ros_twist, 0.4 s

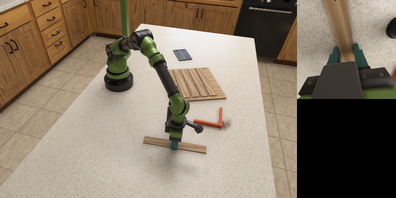R 408 -342 13, 0 0 -100, -10 99 0, 38. Camera 465 -930 772, -22 72 -66, 95 30 1

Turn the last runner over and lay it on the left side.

twist: {linear: {x: 0.000, y: 0.000, z: 0.015}, angular: {x: 0.00, y: 0.00, z: 0.00}}
gripper: {position: 0.034}
